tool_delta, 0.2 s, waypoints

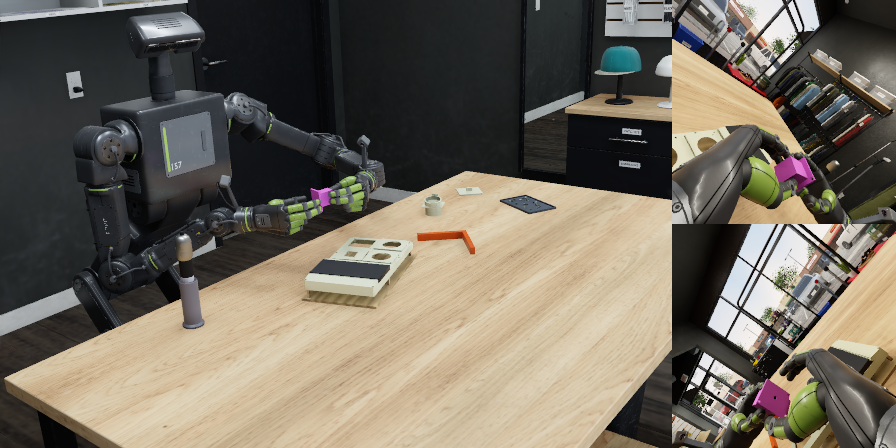R -97 554 1796, 86 -9 49, 49 -3 -87, 60, tips 15 9 124, 23 84 125, 7 84 125, -10 40 66, -21 39 59. L -47 549 1827, -85 7 -52, -52 3 85, 22, tips 15 -28 124, 24 -65 125, 6 -65 125, -10 -43 56, -22 -42 51. Base. Camera 731, -2 32 95, 100 6 0

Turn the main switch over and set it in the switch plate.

R500501514500500500499t500500500i500500500m500500500r500500500l500500500 L500500500500500500485t501489498i499506498m499505498r500500500l501501501 B500500500
